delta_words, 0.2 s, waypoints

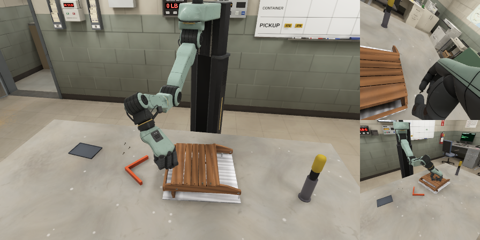R -66 601 638, 0 100 1, 69 1 -72, 3, tips 22 41 129, 24 73 130, 8 52 90, -13 48 79. Base. Camera 768, -1 53 85, 100 1 0

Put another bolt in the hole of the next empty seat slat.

R left 20 down 10 away 20 open 1t500500500i500500500m500500500r500500499 B500500500
